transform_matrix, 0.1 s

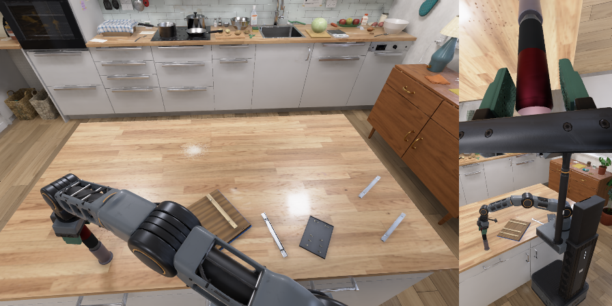R 386 589 205, 0 26 -97, -100 1 0, 54. Base. Camera 23 161 829, 73 -5 -68, -7 -100 0
matrix: -0.012 -1.000 0.001 0.386 -0.966 0.012 0.257 0.589 -0.257 0.002 -0.966 0.205; gripper: 0.054
base: 0.000 0.000 0.000

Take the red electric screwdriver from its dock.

matrix: -0.012 -1.000 0.002 0.386 -0.966 0.012 0.259 0.589 -0.259 0.002 -0.966 0.196
